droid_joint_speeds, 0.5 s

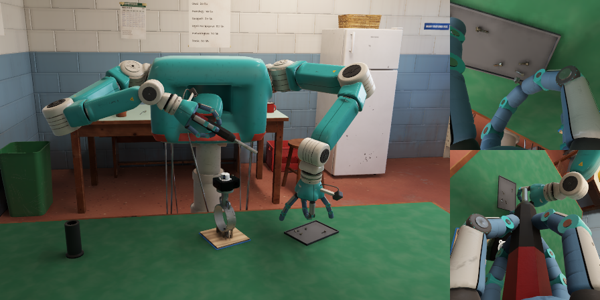R joints 56 47 -48 129 81 -48 80, 345 5 327, 5 86 -50, 99 2 13, 21, tips 0 -17 123, 18 0 122, 0 17 123, -16 0 123. L joints 83 53 -110 93 -79 57 51, 434 278 73, -15 1 -99, 99 2 -15, 0, tips 0 5 111, 76 0 122, 0 -5 111, -75 0 122. Torso joints 482. Base. Camera 1522 -62 587, -96 8 -27, 8 100 1

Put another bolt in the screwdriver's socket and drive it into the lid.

[0.00, 0.00, 0.00, 0.00, 0.00, 0.00, 0.00, 0.95, 0.000, 0.000, 0.000, 0.000, 0.000, 0.000, 0.000, 0.000, 0.000, 0.000, 0.000, 0.000, 0.01, -0.05, 0.07, -0.21, 0.41, 0.28, 0.33, 1.00, 0.000, 0.000, 0.000, 0.000, 0.000, 0.000, 0.000, 0.000, 0.000, 0.000, 0.000, 0.000, 0.000, 0.000, 0.000, 0.000]
